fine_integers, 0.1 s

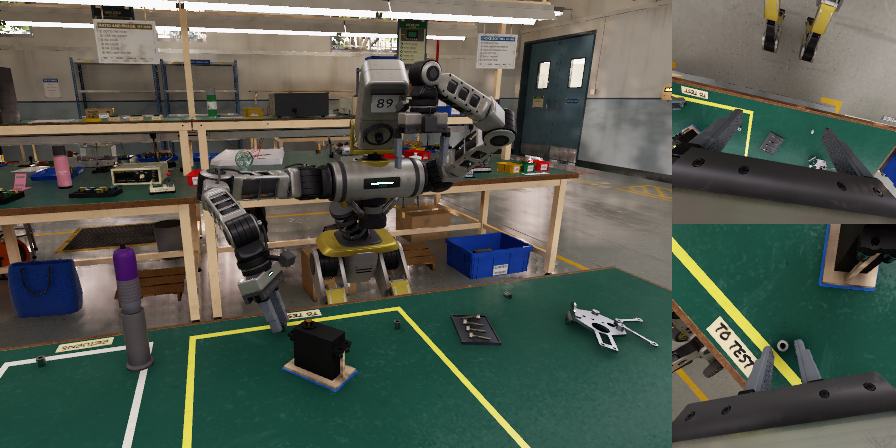R 498 -382 779, 17 30 -94, 87 -50 0, 30. L 342 8 1077, 0 0 -100, 0 100 0, 110. Base. Camera 1330 -492 1234, -92 26 -28, 28 96 -1
49807,-38173,77910,-25375,-14646,-4486,2994,34159,814,107689,-21,31414,-25,11000,0,0,0

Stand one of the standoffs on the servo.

49879,-38052,77811,-25373,-14647,-4486,1094,34160,814,107689,-21,31414,-24,11000,0,0,0
